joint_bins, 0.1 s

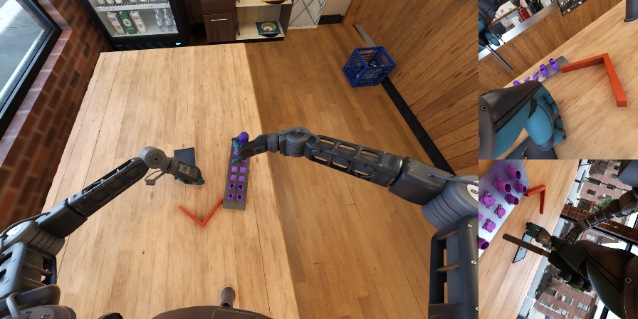R joints 82 36 -105 96 -3 28 -5, 525 69 197, 59 76 -29, -79 61 -2, 0, tips 66 95 79, 21 30 72, 5 27 65, -12 29 63. L joints 19 57 -42 104 90 -65 -63, 398 231 -5, -8 0 -100, -4 100 0, 3, tips 17 -33 106, 18 -60 108, 6 -43 74, -10 -40 66. Torso joints 324. Base. Head 7 66. Camera 219 7 705, 41 5 -91, 12 -99 0

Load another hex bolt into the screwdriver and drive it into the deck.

128 128 128 128 128 128 128 0 128 128 128 128 128 128 128 128 128 128 128 128 128 127 128 127 128 128 127 1 128 126 128 129 130 128 128 128 128 128 128 128 128 128 128 128 128 128
